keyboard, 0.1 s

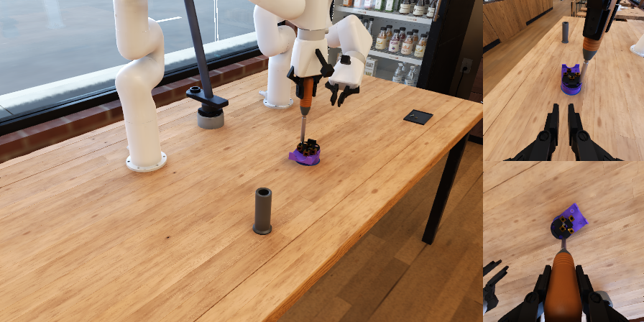R 194 418 1117, 1 100 0, -91 1 -41, 34. L 318 488 1218, -41 51 -75, -88 -1 47, 13. Camera 645, 0 51 86, 100 0 0

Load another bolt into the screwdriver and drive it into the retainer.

R> f1 x34
